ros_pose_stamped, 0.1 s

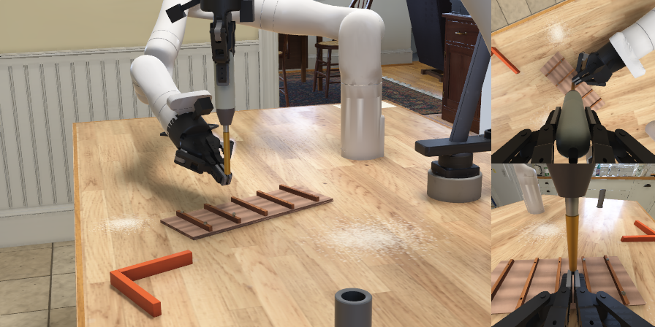R 442 -51 71, -31 84 -45, 94 34 0, 2. L 432 -29 263, 0 1 -100, -33 -94 -1, 36. Camera 678 1230 450, -21 -94 -27, -97 22 -3
right_pose: {position: {x: 0.4420, y: -0.0509, z: 0.0713}, orientation: {x: -0.488, y: -0.698, z: -0.299, w: 0.431}}
right_gripper: {position: 0.0022}
left_pose: {position: {x: 0.4320, y: -0.0292, z: 0.2629}, orientation: {x: -0.986, y: 0.169, z: -0.002, w: 0.003}}
left_gripper: {position: 0.0356}

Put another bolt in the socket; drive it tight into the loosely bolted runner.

right_pose: {position: {x: 0.4423, y: -0.0512, z: 0.0709}, orientation: {x: -0.488, y: -0.697, z: -0.300, w: 0.431}}
right_gripper: {position: 0.0012}
left_pose: {position: {x: 0.4325, y: -0.0283, z: 0.2639}, orientation: {x: -0.972, y: 0.234, z: -0.001, w: -0.001}}
left_gripper: {position: 0.0258}
